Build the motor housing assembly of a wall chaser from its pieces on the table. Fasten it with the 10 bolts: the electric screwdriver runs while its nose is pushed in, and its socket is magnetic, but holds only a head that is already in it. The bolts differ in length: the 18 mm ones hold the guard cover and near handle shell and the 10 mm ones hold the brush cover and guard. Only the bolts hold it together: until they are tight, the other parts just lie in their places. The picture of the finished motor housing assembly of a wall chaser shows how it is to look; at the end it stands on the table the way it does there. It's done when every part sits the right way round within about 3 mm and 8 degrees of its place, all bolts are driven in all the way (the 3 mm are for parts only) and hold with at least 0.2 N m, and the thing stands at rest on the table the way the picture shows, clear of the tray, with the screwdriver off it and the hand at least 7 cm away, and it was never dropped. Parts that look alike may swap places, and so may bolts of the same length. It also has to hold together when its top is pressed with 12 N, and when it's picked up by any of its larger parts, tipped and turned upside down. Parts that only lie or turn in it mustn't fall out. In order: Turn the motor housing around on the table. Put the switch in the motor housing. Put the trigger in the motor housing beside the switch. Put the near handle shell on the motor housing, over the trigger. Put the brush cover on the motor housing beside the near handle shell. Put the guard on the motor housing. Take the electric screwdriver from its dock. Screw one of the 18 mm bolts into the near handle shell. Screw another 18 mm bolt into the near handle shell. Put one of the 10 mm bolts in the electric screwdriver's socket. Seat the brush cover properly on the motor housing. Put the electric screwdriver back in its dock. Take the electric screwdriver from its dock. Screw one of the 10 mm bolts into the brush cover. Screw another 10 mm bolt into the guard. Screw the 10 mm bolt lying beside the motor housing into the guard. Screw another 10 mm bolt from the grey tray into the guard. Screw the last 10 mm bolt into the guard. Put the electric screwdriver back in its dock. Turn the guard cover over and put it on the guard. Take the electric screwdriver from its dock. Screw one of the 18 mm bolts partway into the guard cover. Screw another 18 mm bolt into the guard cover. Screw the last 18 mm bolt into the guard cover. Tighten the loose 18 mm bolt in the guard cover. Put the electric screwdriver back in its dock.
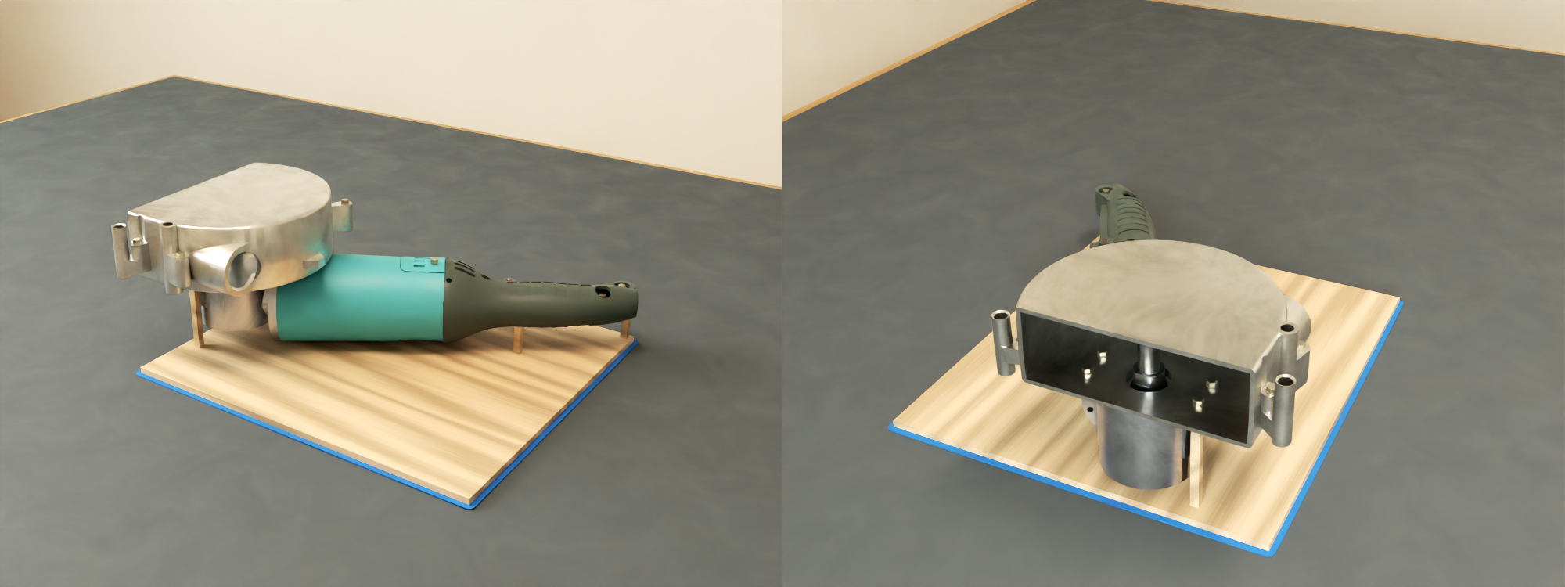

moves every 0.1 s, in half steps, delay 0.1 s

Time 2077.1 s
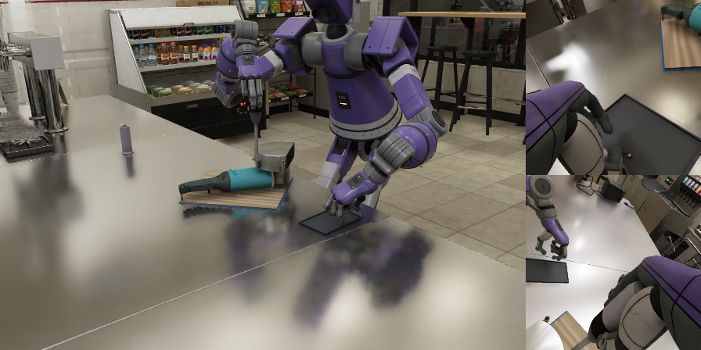C520 R493573598503600497507497400029t515522624i523566625m507567626r490543555e469576673 L549636540494595531596496528011t517471606i518435608m507456574r490460566e615593591

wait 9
Rt504531490
hold
hold
hold
Rt502531490
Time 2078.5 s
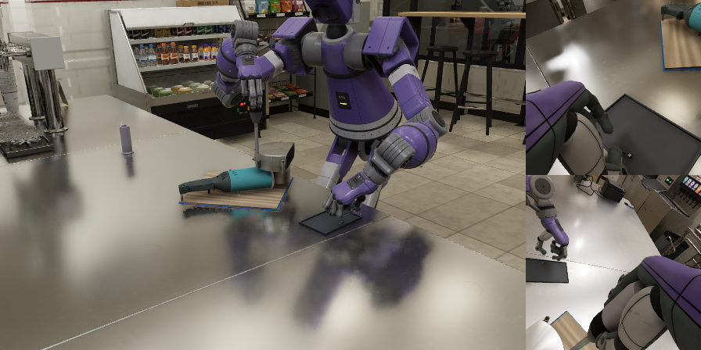C520 R493573598503600497507497400029t516522624i523566625m507567626r490543555e469576673 L549636540494595531596496528011t517471606i518435608m507456574r490460566e615593591

hold
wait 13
Rt501531490
hold
hold
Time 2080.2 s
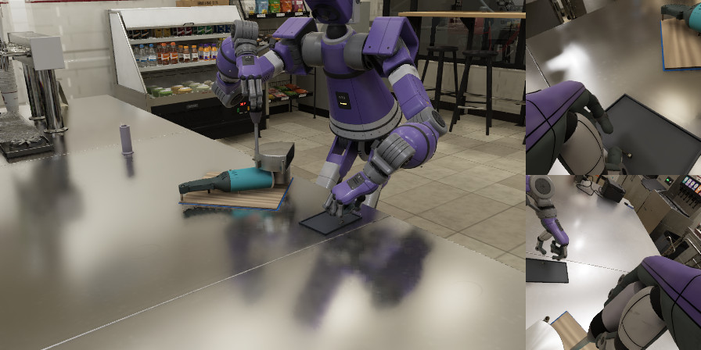C520 R493573598503600497507497400029t515522624i523566625m507567626r490543555e469576673 L549636540494595531596496528011t517471606i518435608m507456574r490460566e615593591

hold
hold
Rt503531490
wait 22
L499504503
L496522508499500498500
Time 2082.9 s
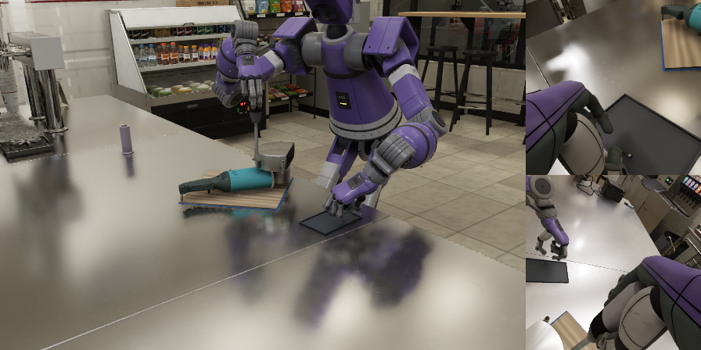C520 R493573598503600497507497400029t515522624i523566625m507567626r490543555e469576673 L549636541494595531596496529011t517471606i518435608m507456574r490460566e615593591

L496536512
L497536510
L499526503
L500516500
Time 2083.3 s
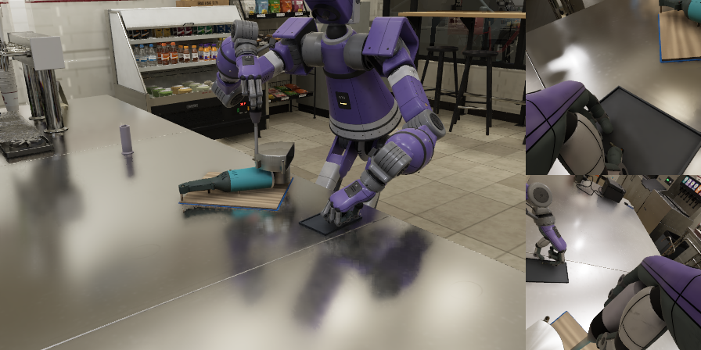C520 R493573598503600497507497400029t515522624i523566625m507567626r490543555e469576673 L548643542495595531596495528011t517471606i518435608m507456574r490460566e614595593

L500506500
L501502502
L501502502
L502502499
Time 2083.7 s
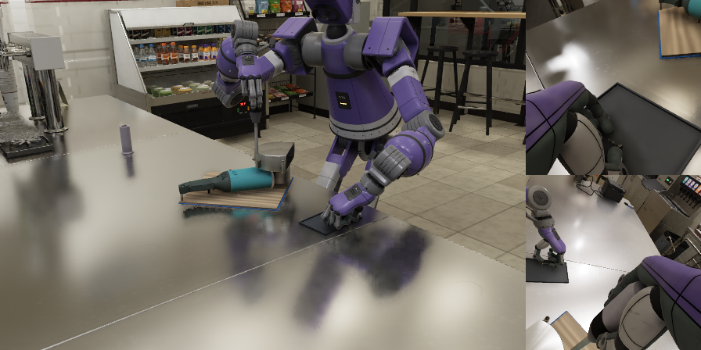C520 R493573598503600497507497400029t515522624i523566625m507567626r490543555e469576673 L548644542495595531596496528011t517471606i518435608m507456574r490460566e614595593

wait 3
Lt500501501
hold
Li499500500
Rt504531490 Lt499501501
hold
hold
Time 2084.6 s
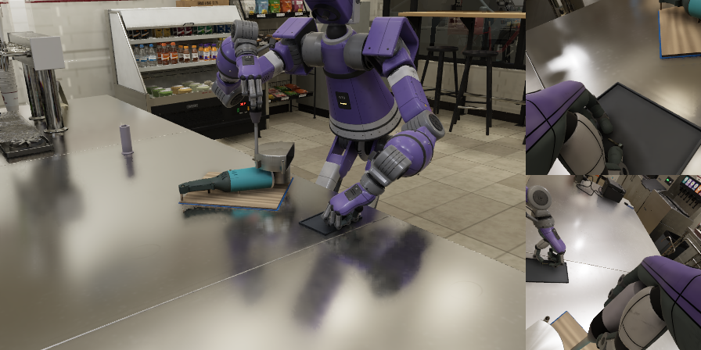C520 R493573598503600497507497400029t516522624i523566625m507567626r490543555e469576673 L548644542495595531596496529010t518471606i517435608m507456574r490460566e614595593

Rt502531490m499484493
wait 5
L502502499t498502500
hold
hold
hold
Rt501531490 Lt499501501
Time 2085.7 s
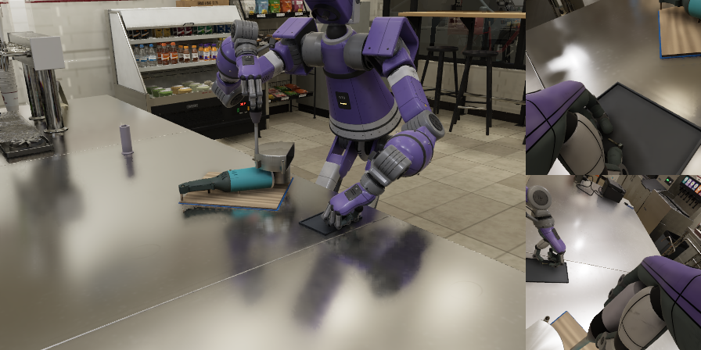C520 R493573598503600497507497400029t516522624i523566625m506567626r490543555e469576673 L548644542495595531596495529011t517471606i517435608m507456574r490460566e614595593

hold
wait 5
Lt498501501
Lt499497501i500504500
Lt500496500i501505500
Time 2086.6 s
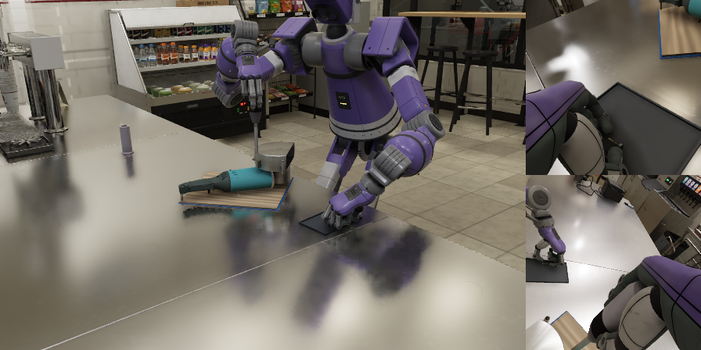C520 R493573598503600497507497400029t515522624i523566625m506567626r490543555e469576673 L548644542495595531596495529011t518471606i517435608m507456574r490460566e614595593

Lt500496500i501505500
L500502500500500500500t500497500i501505500
L499496498i500505500
L500502500t499498500i500505500
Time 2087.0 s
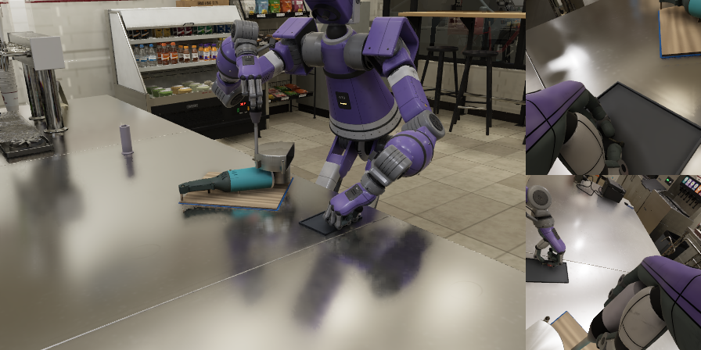C520 R493573598503600497507497400029t515522624i523566625m506567626r490543555e469576673 L549644542495595531596495529004t518467606i519441608m507456574r490460566e614595593

Lt499497500i500505500
Lt500497500i501505500
Lt500497500
Lt500497500
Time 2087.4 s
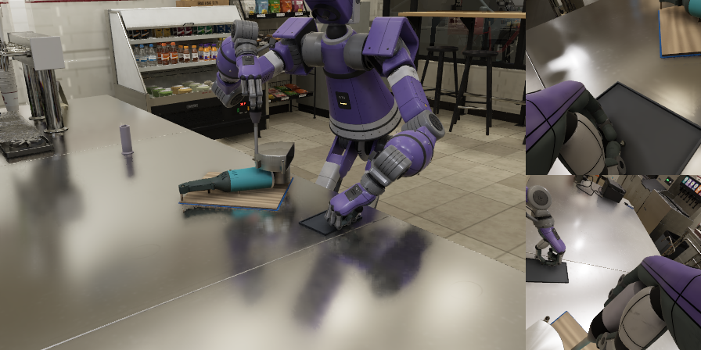C520 R493573598503600497507497400029t515522624i523566625m506567626r490543555e469576673 L549644542495595531596495529000t518464606i519447608m507456574r490460566e614595593

Lt500496500
Lt500496500e491506505
Lt500499499i500502499
Lt500495496i501507495m500500498r500500498
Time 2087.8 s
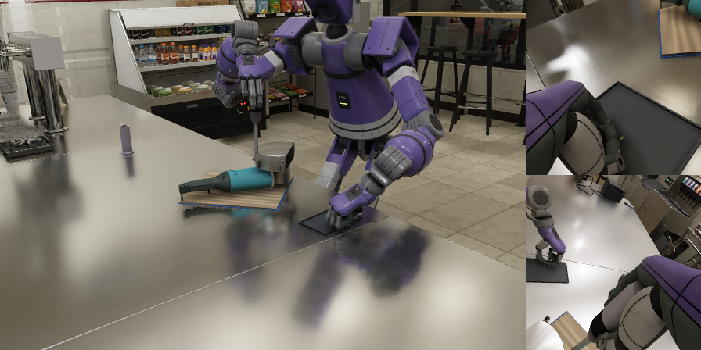C520 R493573598503600497507497400029t515522624i523566625m506567626r490543555e469576673 L549644542495595531596495529000t518461607i519448608m507456574r490460566e613596594

Lt501491493i502511492m500500497r500500497
Lt502488493i503512492m500500497r500500497
Lt501488493m500500497r500500497
Lm500500497r500500497
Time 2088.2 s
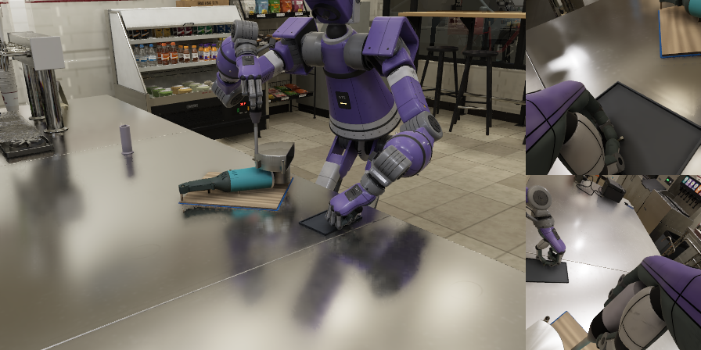C520 R493573598503600497507497400029t515522624i523566625m506567626r490543555e469576673 L549644542495595531596495529000t518461606i519449608m507456572r490460563e613596594

Lm500500497r500500497
Lm500500497r500500497
Lm500500497r500499497
Lm500500497
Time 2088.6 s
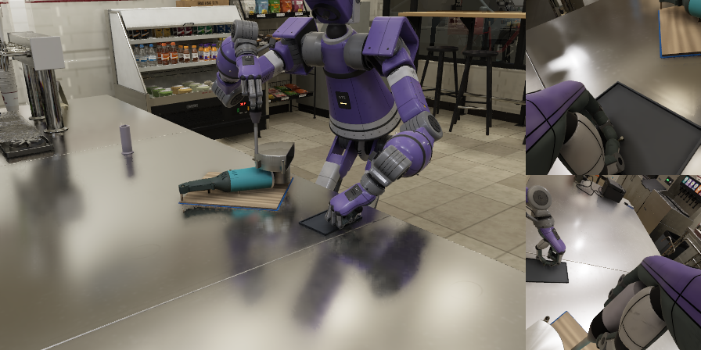C520 R493573598503600497507497400029t515522624i523566625m506567626r490543555e469576673 L549644542495595531596495529000t518461606i519449608m507456568r490460559e613596594

Lm500500497r500499498
Rt502530490 Lm500500497r500499498
Lm500499498
Lr500499499
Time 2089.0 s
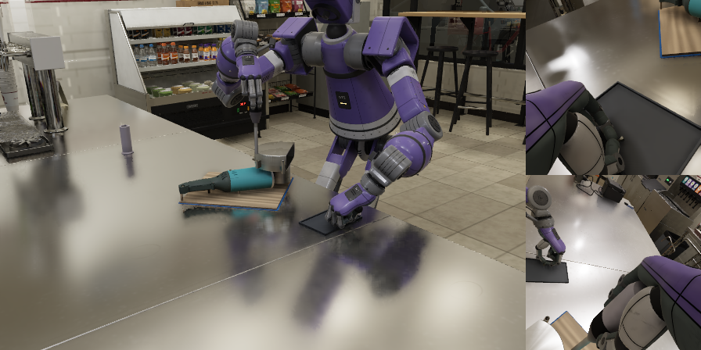C520 R493573598503600497507497400029t515522624i523566625m506567626r490543555e469576673 L549644542495595531596495529000t518461606i519449608m507456564r490458556e613596594

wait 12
Li503512491
hold
hold
hold
hold
hold
hold
hold
Lt501489494
hold
hold
hold
hold
hold
hold
hold
Rt501530491
hold
hold
